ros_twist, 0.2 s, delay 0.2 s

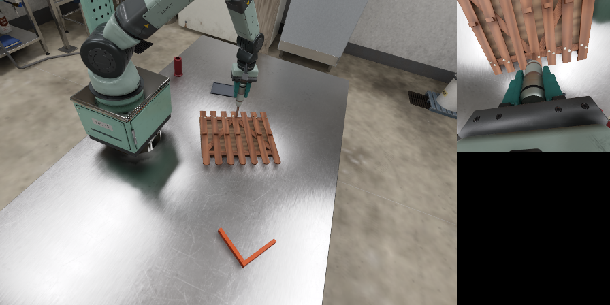R 326 285 157, 0 1 -100, -89 -46 -1, 33. Camera 527 -560 773, -16 64 -75, 92 37 12

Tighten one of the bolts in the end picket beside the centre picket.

twist: {linear: {x: 0.000, y: 0.000, z: -0.003}, angular: {x: 0.00, y: 0.00, z: 0.00}}
gripper: {position: 0.023}
